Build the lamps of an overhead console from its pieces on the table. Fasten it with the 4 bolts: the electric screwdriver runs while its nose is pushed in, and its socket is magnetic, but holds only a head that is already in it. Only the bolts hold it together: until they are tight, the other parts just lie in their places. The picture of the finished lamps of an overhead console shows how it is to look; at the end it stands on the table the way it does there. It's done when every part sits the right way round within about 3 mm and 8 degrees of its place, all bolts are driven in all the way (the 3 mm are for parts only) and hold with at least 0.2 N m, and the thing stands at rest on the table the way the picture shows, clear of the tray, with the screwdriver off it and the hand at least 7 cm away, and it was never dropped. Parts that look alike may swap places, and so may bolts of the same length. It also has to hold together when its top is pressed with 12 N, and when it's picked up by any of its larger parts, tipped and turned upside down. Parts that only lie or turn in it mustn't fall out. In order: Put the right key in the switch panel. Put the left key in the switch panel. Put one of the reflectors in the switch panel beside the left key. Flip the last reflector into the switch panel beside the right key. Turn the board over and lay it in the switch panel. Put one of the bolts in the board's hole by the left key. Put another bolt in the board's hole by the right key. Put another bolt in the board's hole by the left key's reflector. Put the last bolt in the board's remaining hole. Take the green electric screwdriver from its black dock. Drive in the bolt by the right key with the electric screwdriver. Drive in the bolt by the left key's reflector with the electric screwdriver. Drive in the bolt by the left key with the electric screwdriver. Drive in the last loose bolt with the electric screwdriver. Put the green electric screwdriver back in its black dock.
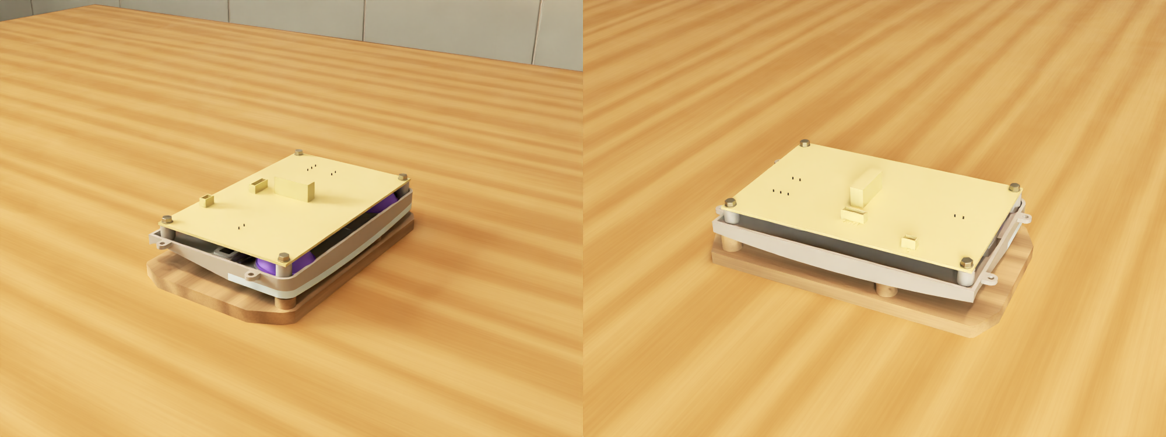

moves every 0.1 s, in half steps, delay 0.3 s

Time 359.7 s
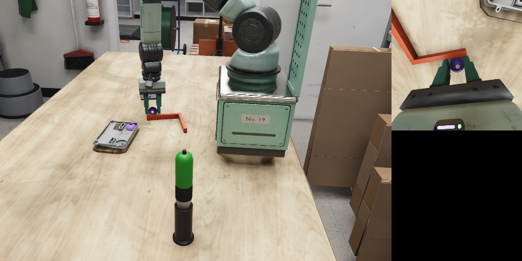C529 R465637534499600500402499481035e477499521

R501492490
R503494490
R501498490
R501502490
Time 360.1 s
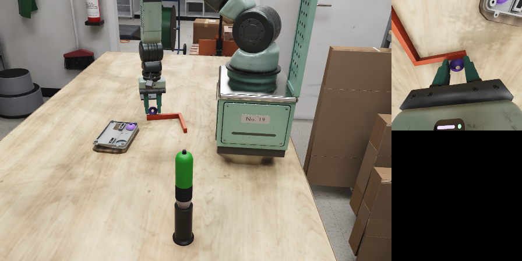C529 R466636533499600500402499481035e477498520

R501502490
R503504490
R501504490
R503506490
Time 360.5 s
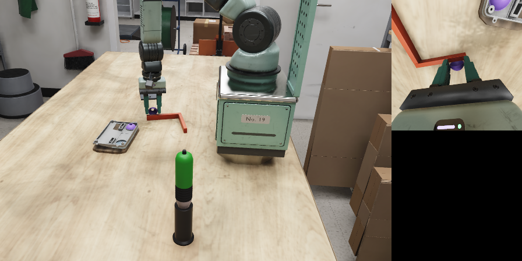C529 R466636531499600500402499481035e478497519

R503506490
R503506494
hold
R500504500
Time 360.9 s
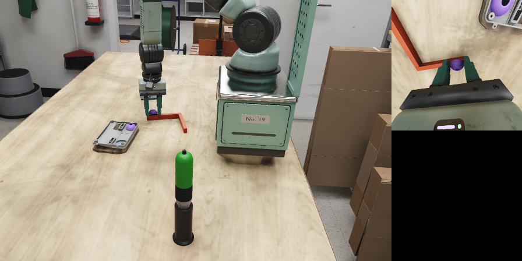C529 R466636529499600500402499481035e477497519

R500504502
hold
hold
hold
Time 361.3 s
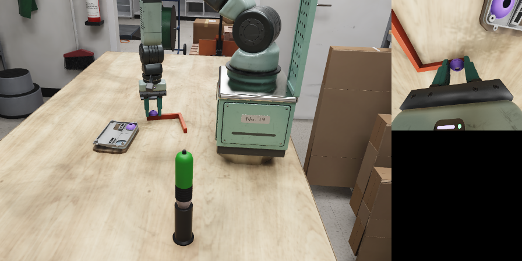C529 R467637528499600500402499481035e477498519

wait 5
R500502502500500500509
hold
hold
hold
hold
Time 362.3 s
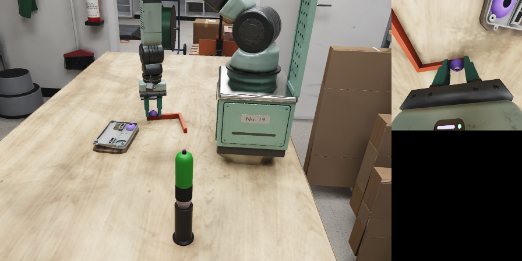C529 R467637528499600500402499481035e477498520

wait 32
R500498500
R498494502502502498500
R498490504504508498504
R497486508508516501500
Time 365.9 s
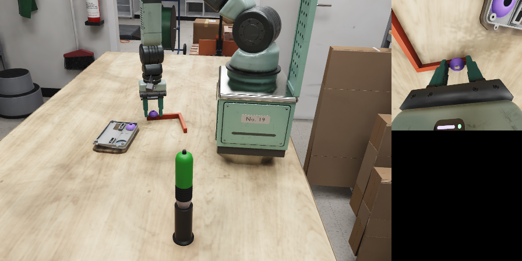C529 R466637529499600500402499481044e477498520

R501488512510524501500
R499490512512528499500
R499498510512528499500
R499504506512524501500
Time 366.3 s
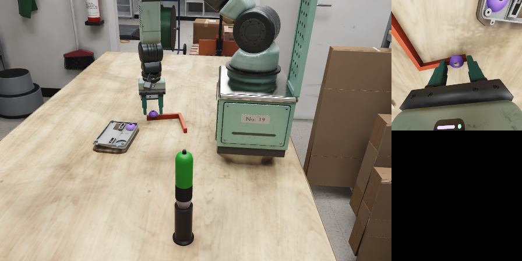C529 R466635530500600503401500489048e476496516

R504510504508516501500
R502510502504508500500
R500508500
hold
